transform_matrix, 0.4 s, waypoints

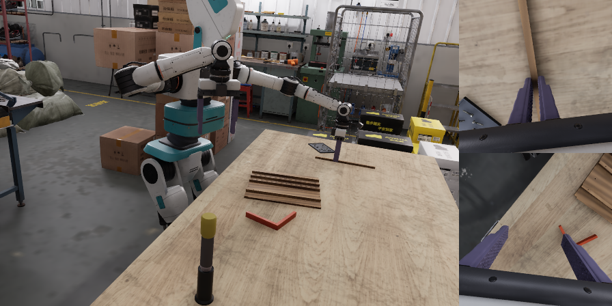R 420 -330 309, 0 0 -100, 64 77 0, 100. L 555 512 16, 0 0 -100, 29 -96 0, 11. Base. Camera 1157 -1298 678, -54 77 -35, 80 59 7
right matrix: -0.770 0.638 -0.003 0.420 0.638 0.770 0.002 -0.330 0.004 0.000 -1.000 0.309; gripper: 0.100
left matrix: 0.957 0.290 -0.003 0.555 0.290 -0.957 -0.001 0.512 -0.003 0.000 -1.000 0.016; gripper: 0.011
base: 0.000 0.000 0.000

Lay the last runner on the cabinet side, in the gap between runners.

right matrix: -0.715 0.696 -0.063 0.424 0.693 0.718 0.064 -0.321 0.090 0.002 -0.996 0.306; gripper: 0.060
left matrix: 0.957 0.290 -0.003 0.555 0.290 -0.957 0.000 0.508 -0.003 0.000 -1.000 0.054; gripper: 0.000
